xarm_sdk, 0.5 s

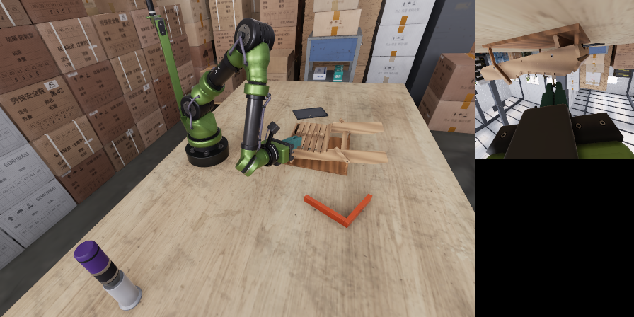R 255 -224 98, 95 28 -14, -30 95 -11, 6. Camera -134 -724 504, 27 76 -60, 91 -40 -10
arm.set_servo_cartesian([255.0, -224.1, 97.5, -142.2, 79.7, -125.3])
arm.set_gripper_position(54)

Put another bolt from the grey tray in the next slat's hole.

arm.set_servo_cartesian([255.1, -224.1, 94.4, -142.5, 79.6, -125.4])
arm.set_gripper_position(1)
